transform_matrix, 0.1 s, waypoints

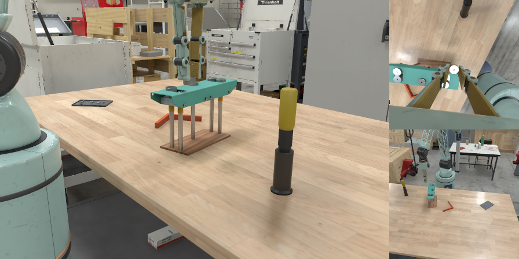R 304 -353 238, -2 -2 -100, -96 30 2, 30. Base. Camera -567 -690 371, 90 33 -30, 35 -94 0
matrix: -0.295 -0.955 -0.024 0.304 -0.955 0.296 -0.019 -0.353 0.025 0.017 -1.000 0.238; gripper: 0.030
base: 0.000 0.000 0.000

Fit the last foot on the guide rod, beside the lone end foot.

matrix: -0.293 -0.956 0.003 0.339 -0.956 0.293 0.005 -0.314 -0.005 -0.001 -1.000 0.226; gripper: 0.001
